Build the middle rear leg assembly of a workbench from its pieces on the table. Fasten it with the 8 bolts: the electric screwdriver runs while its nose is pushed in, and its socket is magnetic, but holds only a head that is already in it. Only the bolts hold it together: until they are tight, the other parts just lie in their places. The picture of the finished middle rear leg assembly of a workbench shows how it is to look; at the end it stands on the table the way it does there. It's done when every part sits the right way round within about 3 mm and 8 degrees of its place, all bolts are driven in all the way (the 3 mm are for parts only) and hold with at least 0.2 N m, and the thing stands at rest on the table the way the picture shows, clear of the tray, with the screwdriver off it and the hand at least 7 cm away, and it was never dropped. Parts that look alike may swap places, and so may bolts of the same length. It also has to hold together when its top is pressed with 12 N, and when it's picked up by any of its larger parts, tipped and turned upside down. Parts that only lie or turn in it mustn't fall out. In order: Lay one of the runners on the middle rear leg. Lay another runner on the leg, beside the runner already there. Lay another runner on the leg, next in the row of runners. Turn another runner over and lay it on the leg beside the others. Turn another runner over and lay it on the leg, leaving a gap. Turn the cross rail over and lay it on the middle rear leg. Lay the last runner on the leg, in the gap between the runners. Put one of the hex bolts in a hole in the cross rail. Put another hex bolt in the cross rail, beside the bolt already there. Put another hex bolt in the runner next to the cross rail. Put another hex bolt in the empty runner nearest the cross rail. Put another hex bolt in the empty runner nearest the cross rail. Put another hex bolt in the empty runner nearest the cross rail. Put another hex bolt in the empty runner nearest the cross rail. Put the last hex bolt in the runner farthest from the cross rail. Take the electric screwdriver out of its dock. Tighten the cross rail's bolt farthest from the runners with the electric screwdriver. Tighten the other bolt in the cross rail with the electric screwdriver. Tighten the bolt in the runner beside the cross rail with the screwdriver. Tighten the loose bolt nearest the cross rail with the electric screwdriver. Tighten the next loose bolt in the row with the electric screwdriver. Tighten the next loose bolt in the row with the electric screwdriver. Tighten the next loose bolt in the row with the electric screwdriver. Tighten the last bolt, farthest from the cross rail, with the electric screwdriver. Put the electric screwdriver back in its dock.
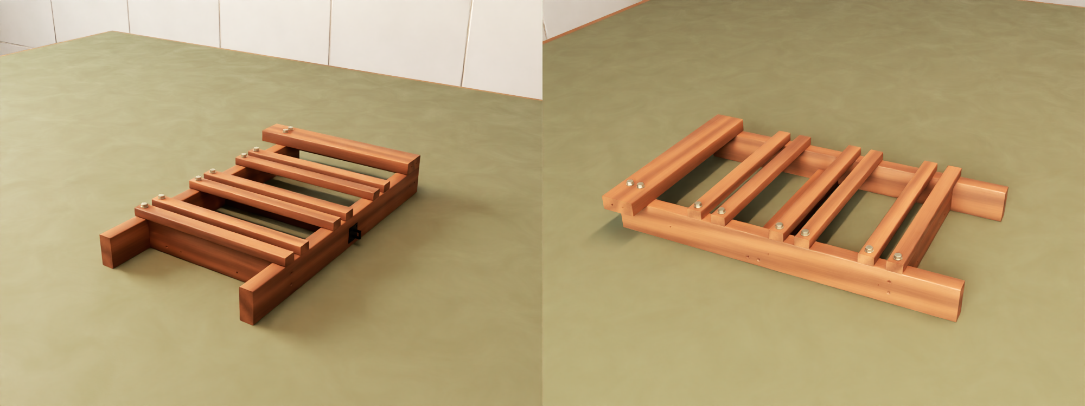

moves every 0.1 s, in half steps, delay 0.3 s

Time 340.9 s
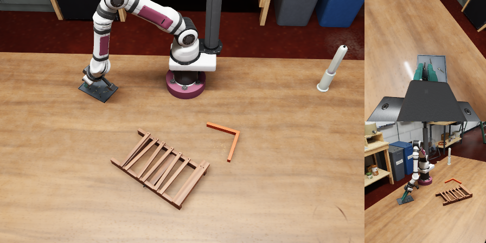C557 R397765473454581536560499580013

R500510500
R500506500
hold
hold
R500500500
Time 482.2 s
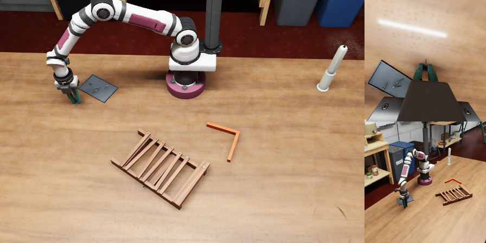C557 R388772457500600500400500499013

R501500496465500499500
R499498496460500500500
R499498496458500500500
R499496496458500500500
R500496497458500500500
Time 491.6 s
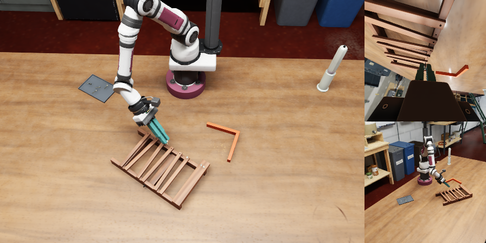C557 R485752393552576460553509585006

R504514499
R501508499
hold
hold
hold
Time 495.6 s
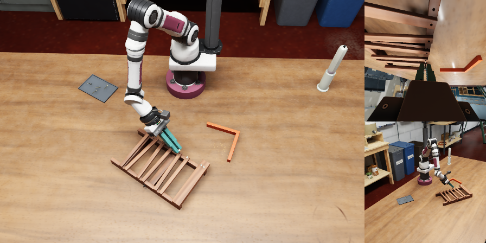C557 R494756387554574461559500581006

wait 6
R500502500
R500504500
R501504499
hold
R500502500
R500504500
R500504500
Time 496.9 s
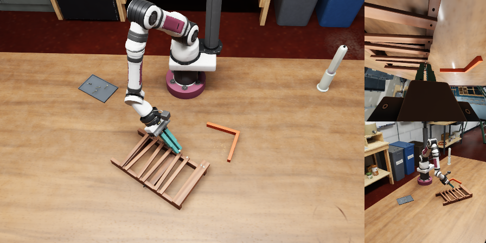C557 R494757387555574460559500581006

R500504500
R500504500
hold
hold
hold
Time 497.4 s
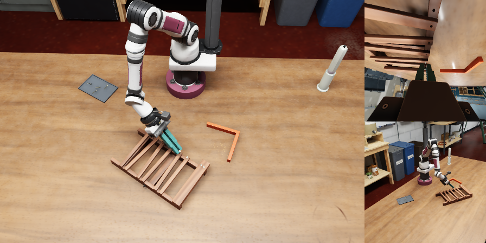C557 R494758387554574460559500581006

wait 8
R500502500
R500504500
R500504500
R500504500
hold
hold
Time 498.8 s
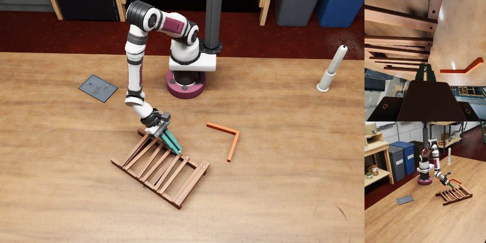C557 R495759387555574461559500581006

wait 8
R501500499
hold
R503502497
R506502497
R507502496
R506502494
R503504497
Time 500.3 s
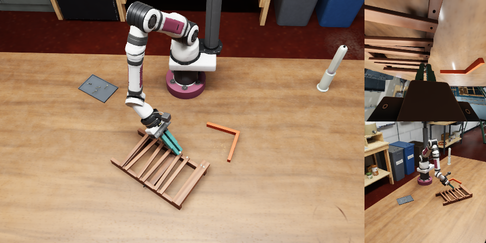C557 R495759386554574460559500581006

R501506499
hold
R500504500
hold
hold
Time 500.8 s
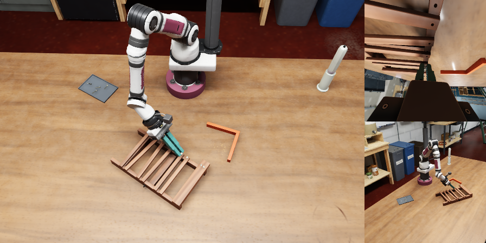C557 R496760385554574460559500581006

hold
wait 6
R501500499500500500506
hold
hold
hold
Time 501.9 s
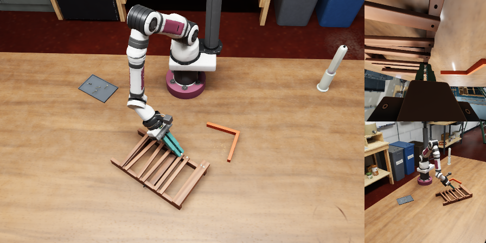C557 R496761385555574460559500581006

hold
hold
hold
hold
hold
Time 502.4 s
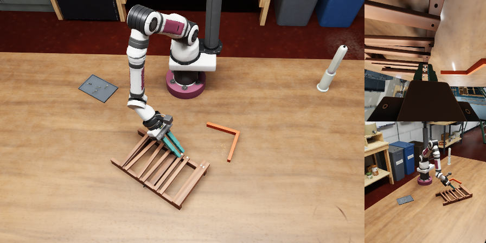C557 R496761385554574461559500581012

hold
hold
hold
hold
hold
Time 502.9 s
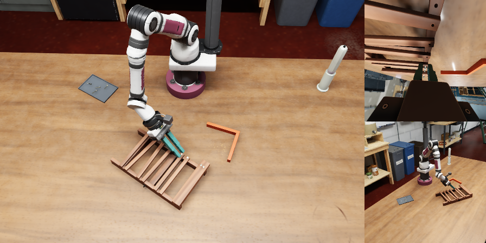C557 R496761385554574460559500581012

hold
hold
hold
hold
hold
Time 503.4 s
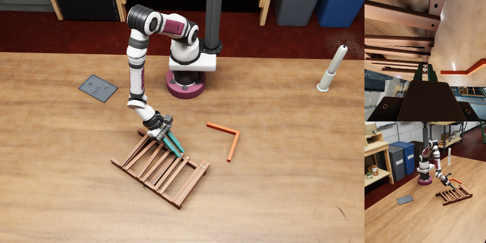C557 R496761385554574460559500581012

hold
hold
hold
hold
hold
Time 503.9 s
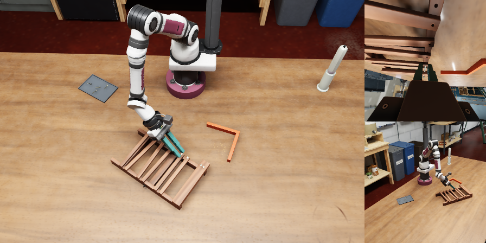C557 R496761385554574460559500581012

hold
hold
hold
hold
hold
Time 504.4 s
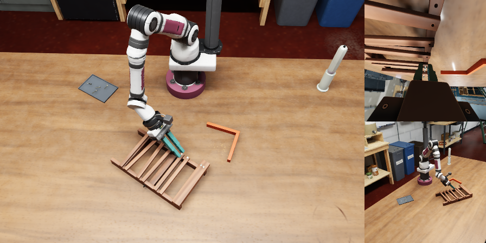C557 R496761385554574460559500581012

hold
hold
hold
hold
hold
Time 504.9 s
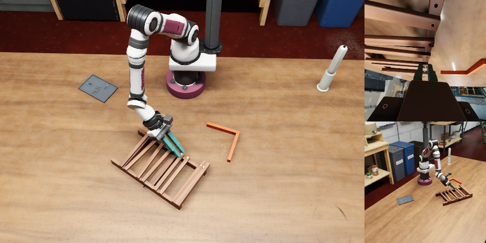C557 R496761385554574460559500581012

hold
hold
hold
hold
hold
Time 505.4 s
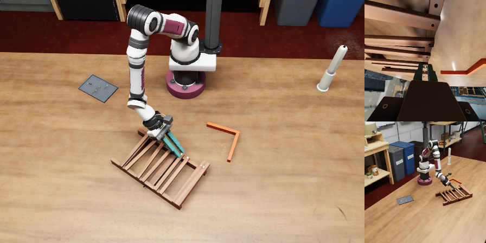C557 R496761385554574460559500581012

hold
hold
hold
hold
hold
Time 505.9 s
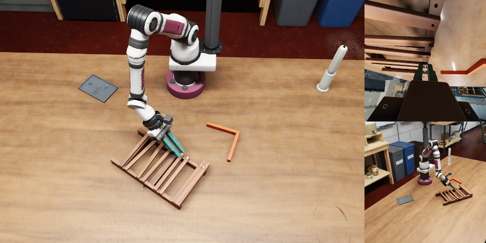C557 R496761385554574460559500581012

hold
hold
hold
hold
hold
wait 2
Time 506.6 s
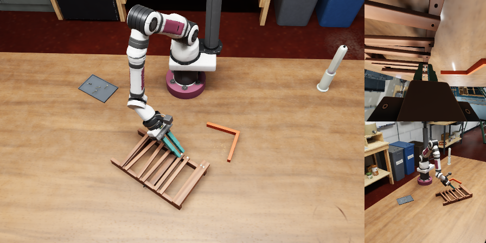C557 R496761385554574460559500581012

hold
hold
hold
hold
hold
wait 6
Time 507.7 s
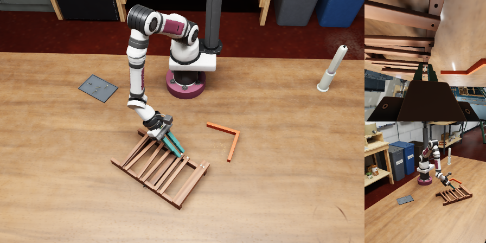C557 R496761385554574460559500581012

hold
hold
hold
hold
hold
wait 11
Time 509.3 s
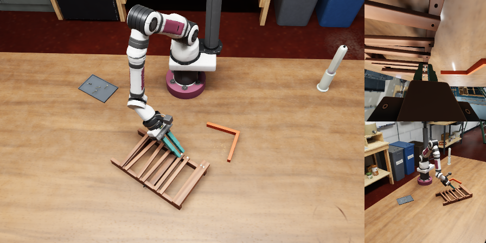C557 R496761385554574460559500581012

hold
hold
hold
hold
hold
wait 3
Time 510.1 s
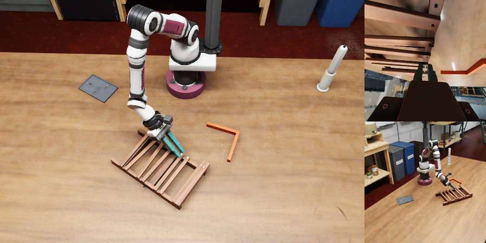C557 R496761385554574460559500581012

hold
hold
hold
hold
hold
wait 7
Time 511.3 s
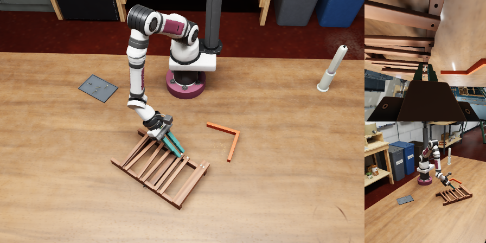C557 R496761385554574460559500581012

hold
hold
hold
hold
hold
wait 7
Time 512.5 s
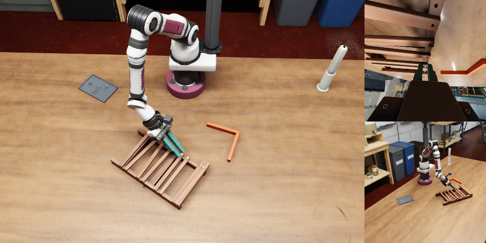C557 R496761385554574460559500581012

hold
hold
hold
hold
hold
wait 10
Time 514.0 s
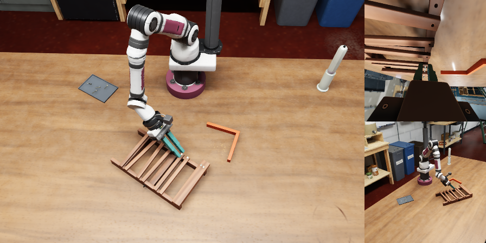C557 R496761385554574460559500581012

hold
hold
hold
hold
hold
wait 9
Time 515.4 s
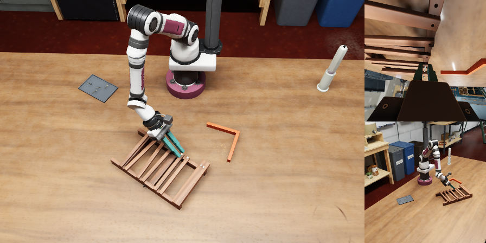C557 R496761385554574460559500581012

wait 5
R500496500
R499488501
R496482504
R485476510501500501500
R469474517503498506500
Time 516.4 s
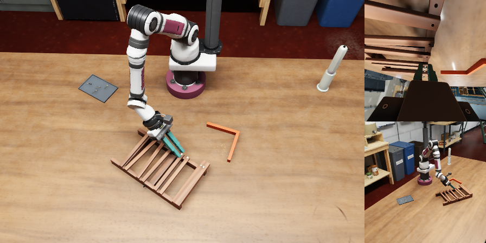C557 R496760385554574460559500581012

R452476529504498510500
R435486540506498511500
R421496552507496513500
R413504560509496514500
R411508561510496515500
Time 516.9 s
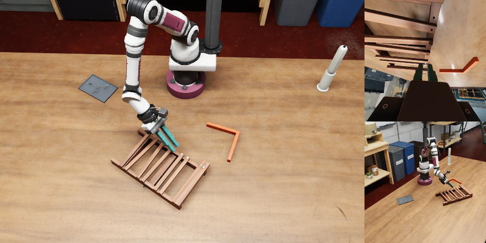C557 R490754389552577462558501581012

R414508561511496517500
R417506564510496518500
R418504568510496515500
R419504571510496515500
R419504571510494515500
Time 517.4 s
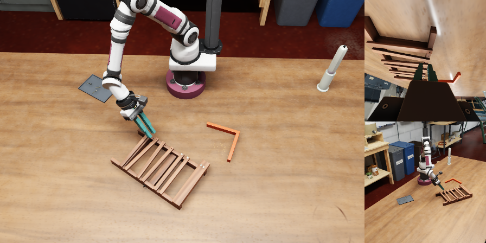C557 R470755403544584468556503583012

R421502571511494517500
R424502571511496517500
R421504571510496515500
R420506573510496515500
R420502576513494515500
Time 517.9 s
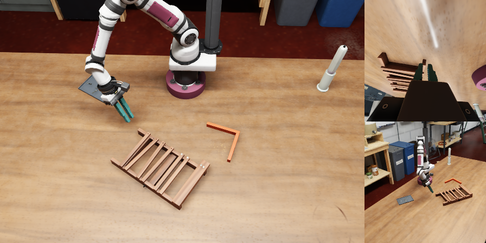C557 R446755423532592476552504586012

R423500578513496515500
R427502580510496515500
R428502581510494515500
R430502583513494515500
R433502583513496515500
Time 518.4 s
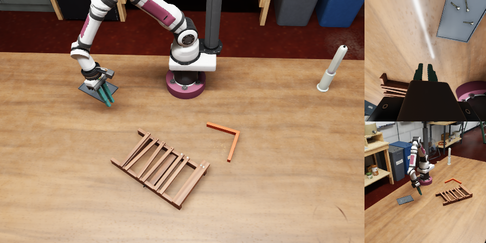C557 R426756442521597485548503588012

R434502584511496517500
R438502582511496514500
R447502574510496513500
R458504563509496511500
R471502544
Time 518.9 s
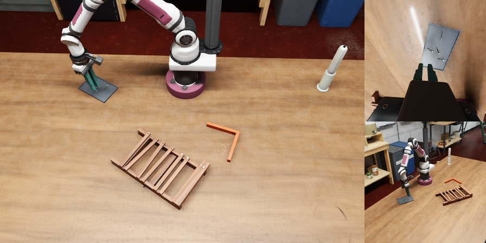C557 R408756464509599493544502590012

R483502526506500506500
R493502513
hold
hold
hold
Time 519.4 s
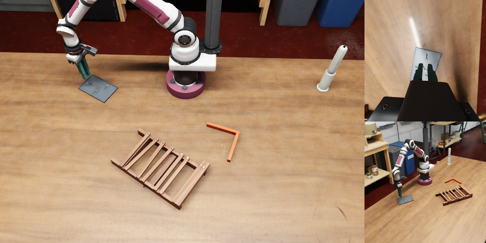C557 R398757478502600499542500591012

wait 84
R500502500
R500508500500498500500
R501516499
R503528500500496500500
R501536501
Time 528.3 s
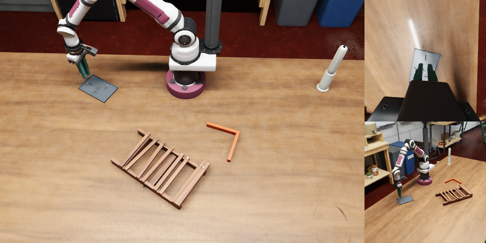C557 R398757479501600500542500591012

R504540501500496500500
R504538499
R501530499500498500500
R500522500
R500514500
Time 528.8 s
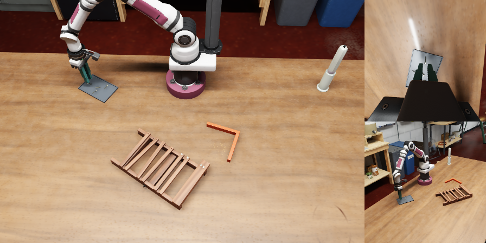C557 R399765479501600500539500592012

R500510500
hold
R500502500
hold
hold
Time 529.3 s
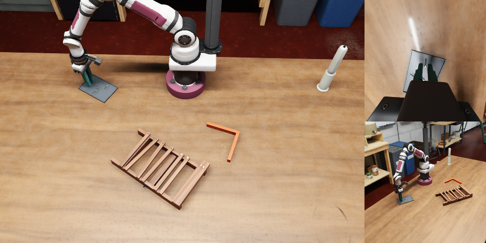C557 R399771478501600500538500592012

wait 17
R500500500500500500496
hold
R500500500500500500496
R500500500500500500497
hold
hold
R500500500500500500497
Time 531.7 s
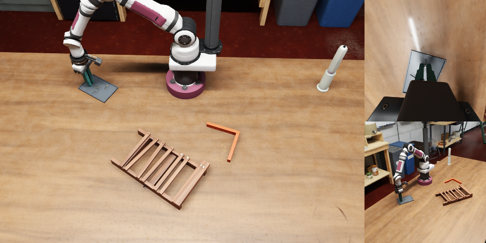C557 R399771478501600500538500592007

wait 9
R500498500
R500492500
R501484499
R504472490500504500500
R508464480500510500500
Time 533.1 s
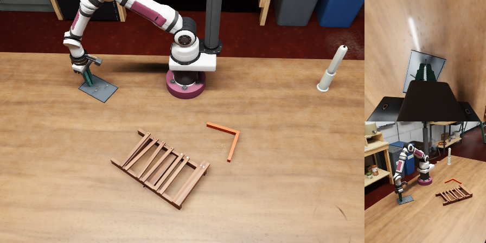C557 R399771478501600500538500592006

R515468459500522500500
R518476436500534500500
R522486418499544499500
R525494406499550499500
R530498401499554499500
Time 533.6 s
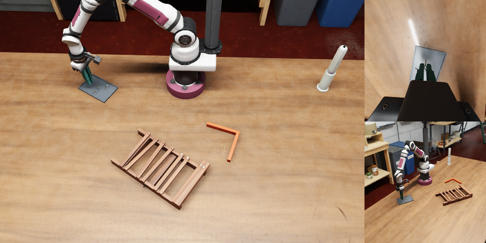C557 R401764474500600500546500589006

R533500401497554500500
R532504399497552500500
R529508402497550500500
R523518419499542499500
R517526440499530499500
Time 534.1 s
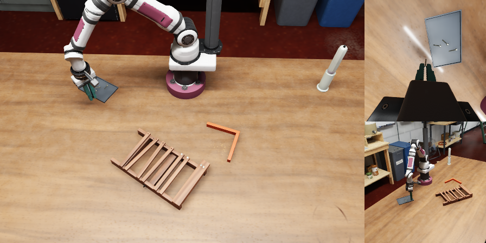C557 R407761450500600500580500560006

R510532465497518500500
R506534483497508500500
R503526494
R499518499
R500510500
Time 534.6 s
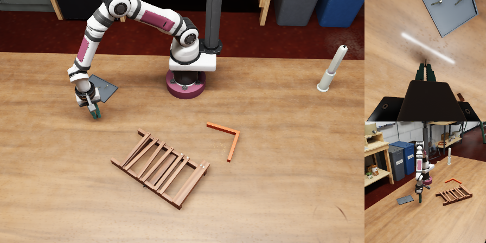C557 R413767431500600500595500530006

R500506500
hold
R500502500500500500507
hold
hold
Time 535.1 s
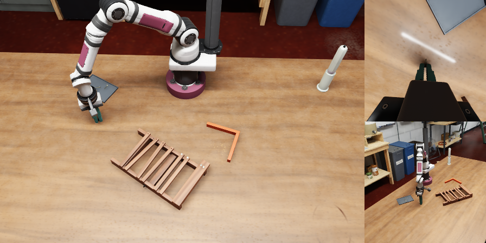C557 R413771430501600500596500530006

hold
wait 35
R500498503
R500496503503500500500
R500498503511500503500
R500498503518500507500
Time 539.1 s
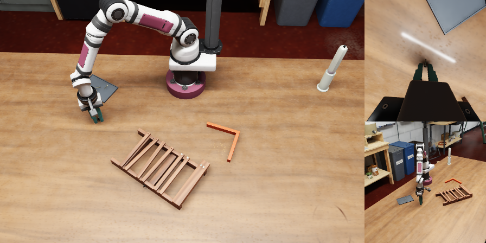C557 R413771431501600500596500530013

R500498503527500510500
R499498504535500510500
R497498503540500511500
R499498501541500512500
R499498501541500515500
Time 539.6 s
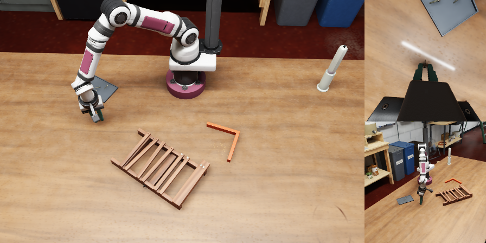C557 R413771431496599516596500529013

R497498503540500514500
R497498503537500511500
R499498501531500508500
R500500500523498508500
R501502501514498506500
